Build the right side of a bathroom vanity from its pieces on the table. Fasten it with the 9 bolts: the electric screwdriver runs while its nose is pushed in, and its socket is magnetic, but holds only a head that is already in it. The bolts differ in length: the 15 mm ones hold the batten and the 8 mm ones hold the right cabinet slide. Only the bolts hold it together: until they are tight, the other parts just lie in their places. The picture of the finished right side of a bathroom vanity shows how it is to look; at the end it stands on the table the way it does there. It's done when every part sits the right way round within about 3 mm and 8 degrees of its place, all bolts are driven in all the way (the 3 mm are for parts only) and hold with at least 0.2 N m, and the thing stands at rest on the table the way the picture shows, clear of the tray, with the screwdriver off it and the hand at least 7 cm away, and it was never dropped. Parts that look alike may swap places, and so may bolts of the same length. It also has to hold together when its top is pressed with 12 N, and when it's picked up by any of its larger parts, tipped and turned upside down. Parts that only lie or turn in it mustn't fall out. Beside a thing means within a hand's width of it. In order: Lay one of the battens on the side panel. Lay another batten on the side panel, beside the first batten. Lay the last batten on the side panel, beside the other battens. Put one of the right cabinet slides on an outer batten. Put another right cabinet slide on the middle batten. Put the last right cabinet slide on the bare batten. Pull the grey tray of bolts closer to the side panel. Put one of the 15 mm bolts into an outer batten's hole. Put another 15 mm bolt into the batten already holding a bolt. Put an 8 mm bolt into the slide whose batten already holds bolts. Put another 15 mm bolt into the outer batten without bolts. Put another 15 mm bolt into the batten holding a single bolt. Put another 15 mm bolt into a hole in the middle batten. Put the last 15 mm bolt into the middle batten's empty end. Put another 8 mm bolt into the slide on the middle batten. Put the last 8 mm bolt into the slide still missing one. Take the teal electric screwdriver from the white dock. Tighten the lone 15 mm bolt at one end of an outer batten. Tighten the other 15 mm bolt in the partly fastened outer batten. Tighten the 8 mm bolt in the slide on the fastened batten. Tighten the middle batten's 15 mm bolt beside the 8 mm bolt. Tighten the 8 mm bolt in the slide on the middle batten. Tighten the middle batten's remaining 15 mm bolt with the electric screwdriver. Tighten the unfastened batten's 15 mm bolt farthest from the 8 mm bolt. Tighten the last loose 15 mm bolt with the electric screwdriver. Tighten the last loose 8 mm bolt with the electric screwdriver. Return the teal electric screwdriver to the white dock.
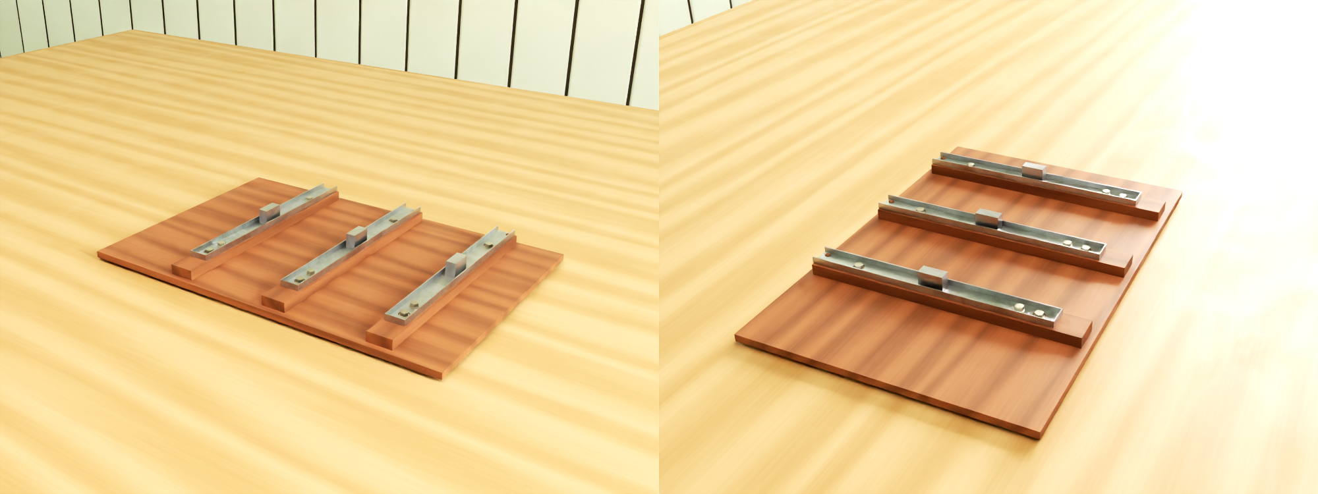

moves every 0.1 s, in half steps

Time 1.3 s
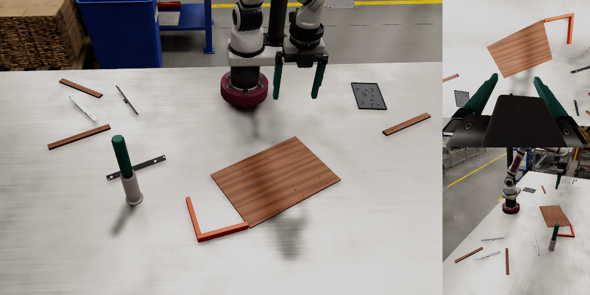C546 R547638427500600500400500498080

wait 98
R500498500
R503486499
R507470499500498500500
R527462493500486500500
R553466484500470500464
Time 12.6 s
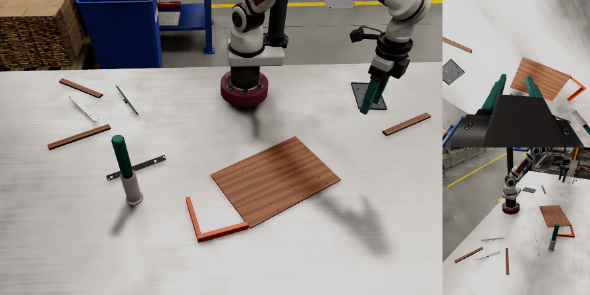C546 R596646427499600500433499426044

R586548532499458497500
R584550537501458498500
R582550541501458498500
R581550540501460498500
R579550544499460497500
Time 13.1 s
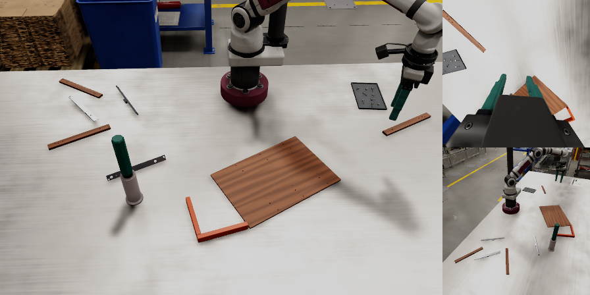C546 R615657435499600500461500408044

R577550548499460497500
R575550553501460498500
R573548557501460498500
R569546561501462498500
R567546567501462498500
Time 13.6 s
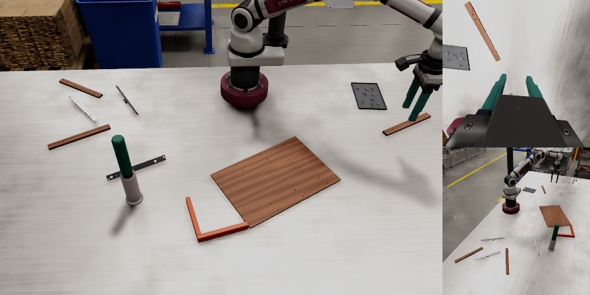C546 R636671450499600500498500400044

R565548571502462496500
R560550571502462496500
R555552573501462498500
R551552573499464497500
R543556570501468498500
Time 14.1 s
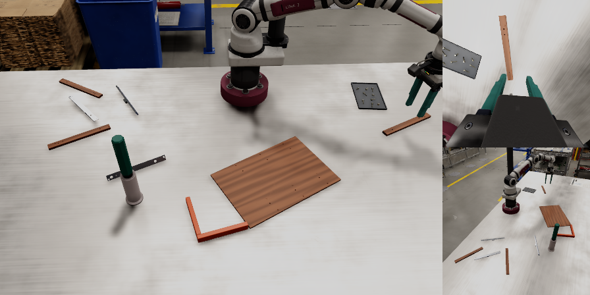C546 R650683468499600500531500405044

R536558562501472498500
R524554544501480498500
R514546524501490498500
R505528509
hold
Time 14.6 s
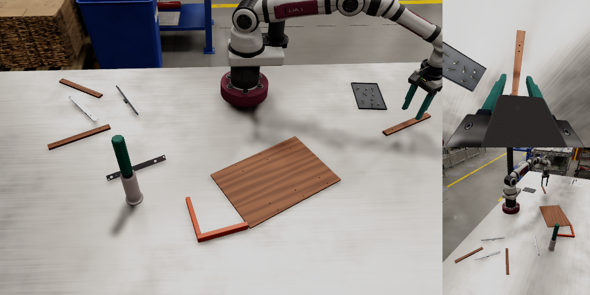C546 R655695478500600501544501410044

hold
hold
hold
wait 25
R500504500
R500516500
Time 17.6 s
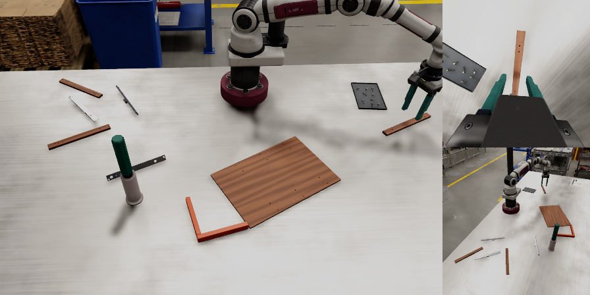C546 R655696478500600501544501410044

R501530498
R503540499
R503544499
R502538501
R500528500
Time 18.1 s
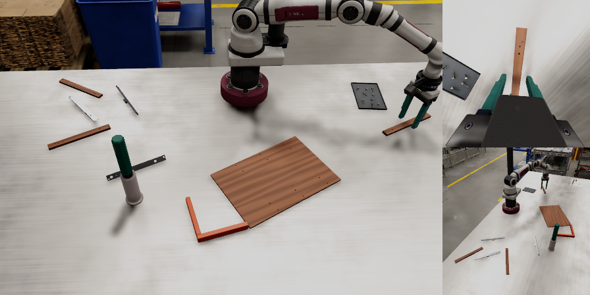C546 R656705477500600501544501410044

R500516500
hold
hold
R502500501500500500460
R502500501500500500460
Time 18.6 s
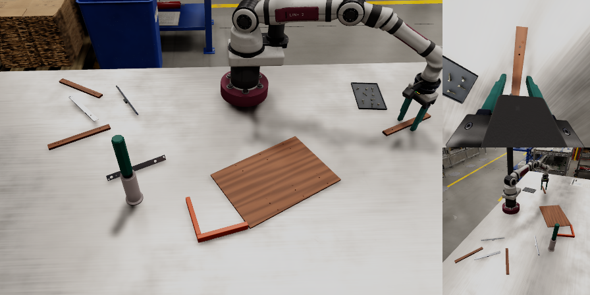C546 R656707477500600501544501410044

R500500500500500500460
hold
R500500500500500500471
hold
hold
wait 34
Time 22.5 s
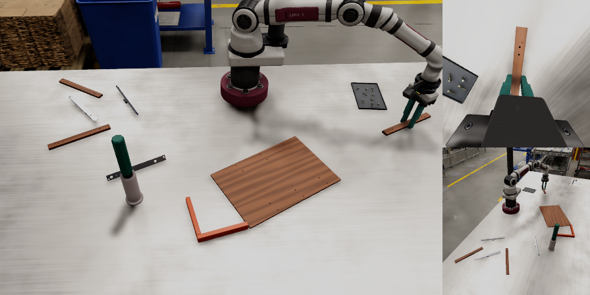C546 R656707477500600501544501410019

R498490499
R499472497
R493454482500504500500
R479444458500510500500
R466448434500518500500
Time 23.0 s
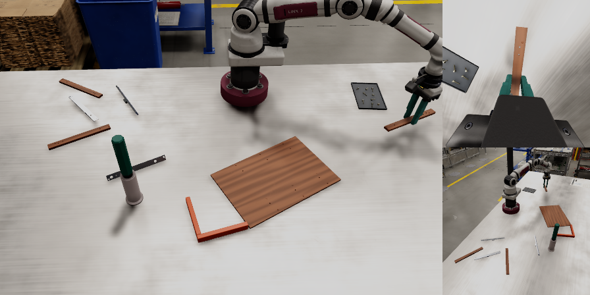C546 R654699473501600501541500409019

R455464419499524502500
R447482413499526502500
R440492414499526502500
R436500417499526502500
R434504418499526502500
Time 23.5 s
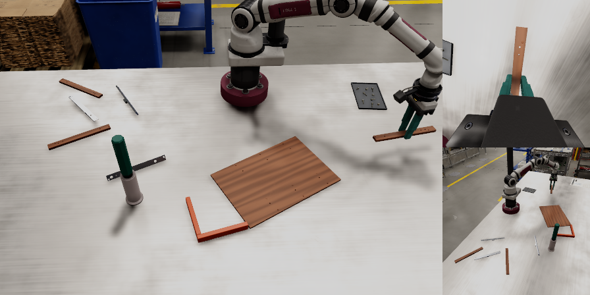C546 R639694450501600501518501402019

R430506421499528502500
R426502425499528502500
R423500433499528502500
R419500436499526502500
R417498437499528502500
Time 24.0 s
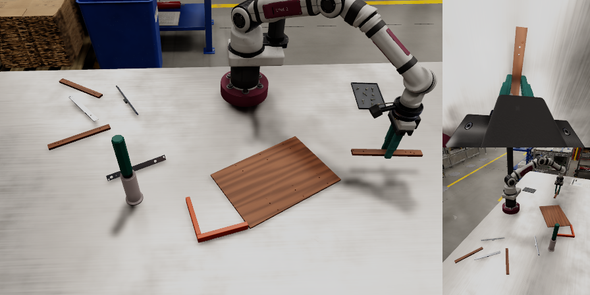C546 R619694432501600501494501400019

R413496439499528502500
R412494443499528502500
R409500449499528502500
R405502453499528502500
R403504457499530502500
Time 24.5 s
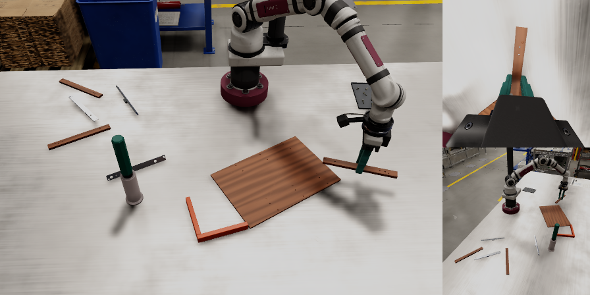C546 R598694419501600500471501404019

R401502462501530503500
R398500468501530503500
R396498473499530502500
R394498477499530502500
R394500481501530503500
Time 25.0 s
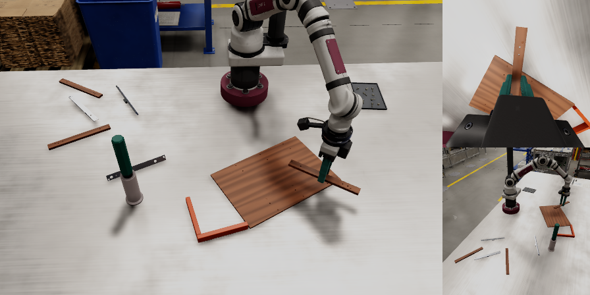C546 R569694411501600500444501417019

R395500490501530503500
R396500497499530502500
R397498500499532502500
R398500503501532503500
R401502506501532503500
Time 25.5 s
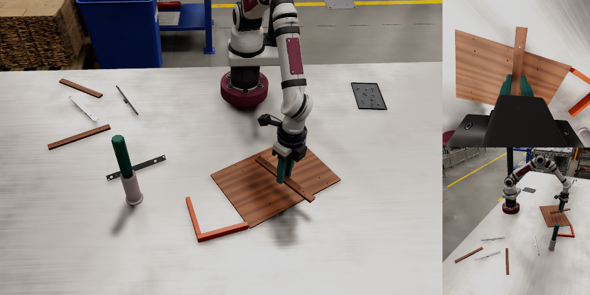C546 R542694410501600500423501436019

R408512509500528500500
R423526511500524500500
R445538511501518503500
R469542506501510503500
R486532502
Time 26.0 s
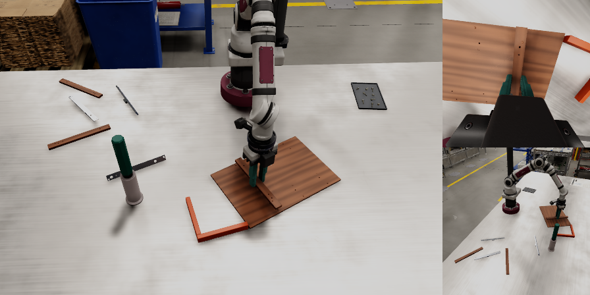C546 R527701413501600500414501449019

hold
hold
R502500501
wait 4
R500502500
R500508500
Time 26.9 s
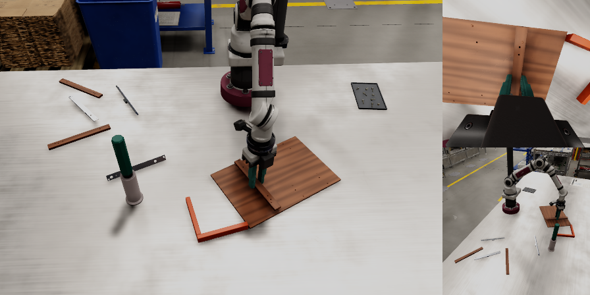C546 R527703413501600500414501449019

R500512500
R500514500
R502510501
hold
R503504499500500500500
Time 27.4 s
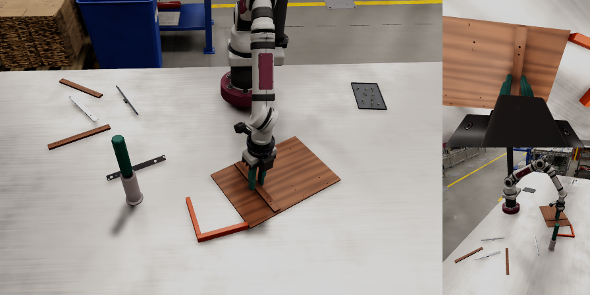C546 R527705413500600500414500449019

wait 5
R500500500
R500500500498500499515
R500500500500500500513
R500500500500500500500
hold
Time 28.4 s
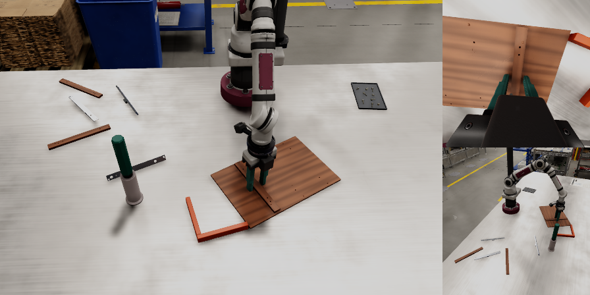C546 R527705413500600500414500449032

hold
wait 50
R500498500
R500484500
R500466500
R489444504500504500500
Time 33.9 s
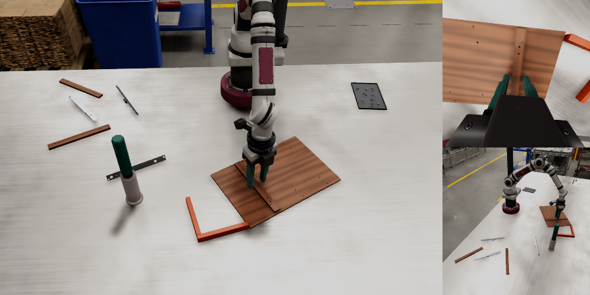C546 R527700413500600499414500450032

R473426507500510500512
R448426514500518500500
R424438519500526500500
R411456524500532500500
R406470530500536500500
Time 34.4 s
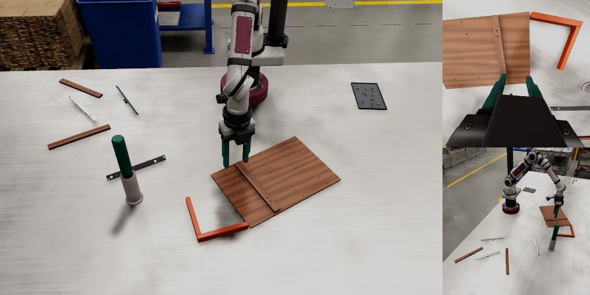C546 R511684417501600498405500469044

R403480540501538503500
R403484546501538503500
R402484553501538503500
R401484555499540502500
R404486554501540503500
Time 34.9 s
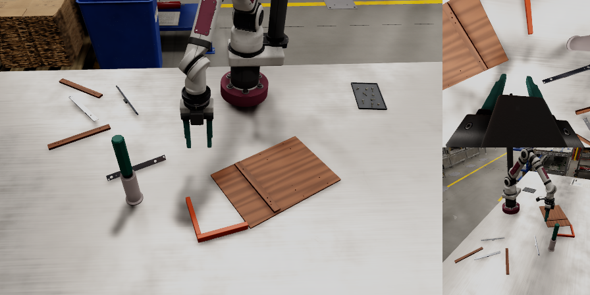C546 R488680428500600497400500499044

R406488550501540503500
R405490547501540503500
R399492545501540503500
R396494541501538503500
R396494537501536503500
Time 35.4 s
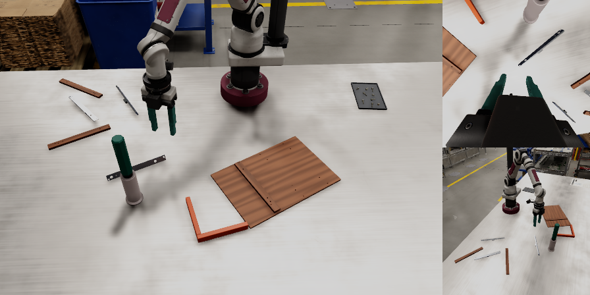C546 R461677441499600497407500536044

R394494532501536503500
R392492526500534504500
R393494520500532504500
R395498515498530504500
R397502515499528502500
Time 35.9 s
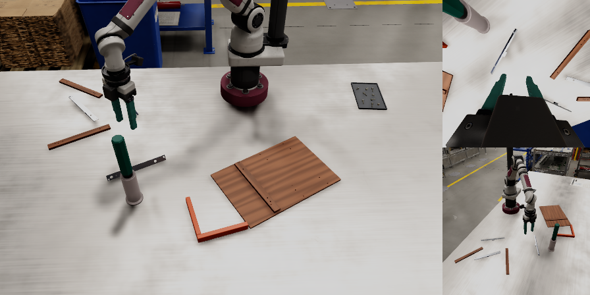C546 R434676447497600497420499561044

R396504517501526503500
R395508519500526504500
R395512523498526504500
R395516534498526504500
R399518545498526504500
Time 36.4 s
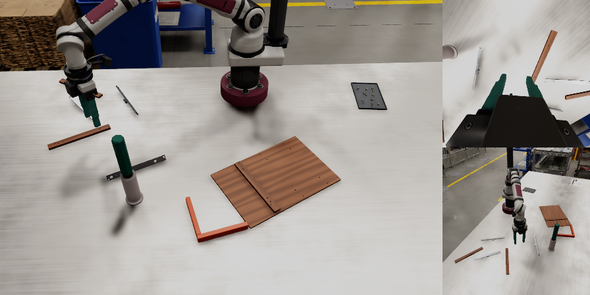C546 R408678453496600498436499577044

R407526551497526503500
R415532552497526503500
R434548545499522502500
R451562535500516500500
R471562522501510498500
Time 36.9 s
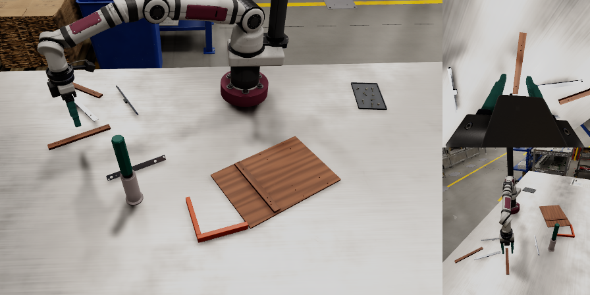C546 R392690465496600498451500587044

R485552509
R494532499502502501500
R496514498
R498504499500500500500
R500500500
